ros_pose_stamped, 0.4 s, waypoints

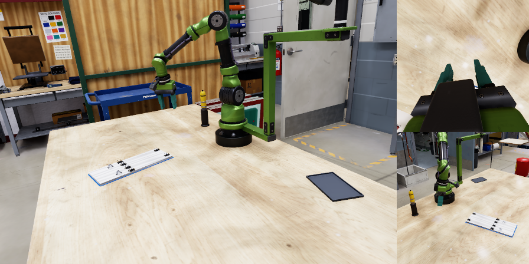R 224 -222 166, -13 -15 -98, -75 67 0, 52. Camera 621 1013 473, -38 -86 -33, -90 43 -8
pose: {position: {x: 0.2243, y: -0.2219, z: 0.1657}, orientation: {x: 0.406, y: -0.908, z: 0.041, w: 0.088}}
gripper: {position: 0.0522}

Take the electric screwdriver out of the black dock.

pose: {position: {x: 0.0864, y: -0.2589, z: 0.2091}, orientation: {x: 0.431, y: -0.885, z: 0.077, w: 0.157}}
